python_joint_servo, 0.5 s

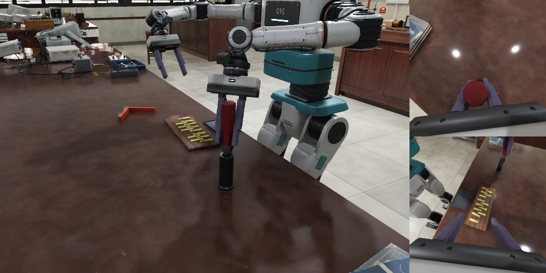R joints 92 49 -96 78 -51 74 -76, 518 -180 199, -8 61 -79, 99 14 0, 80. L joints 87 50 -91 83 -112 82 -102, 593 385 145, 26 24 -94, 68 -73 0, 33. Torso joints 356. Base. Camera 973 1037 489, -40 -82 -40, -90 44 0
right.servo_j([1.598, 0.860, -1.669, 1.361, -0.898, 1.295, -1.329])
right.gripper.move(0.080)
left.servo_j([1.515, 0.876, -1.592, 1.444, -1.951, 1.424, -1.779])
left.gripper.move(0.033)
torso.move(0.356)
base.move(0.000, 0.000, 0.000)

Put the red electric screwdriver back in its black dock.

right.servo_j([1.598, 0.861, -1.669, 1.362, -0.897, 1.295, -1.330])
left.servo_j([1.499, 0.871, -1.596, 1.441, -1.961, 1.408, -1.771])
left.gripper.move(0.000)
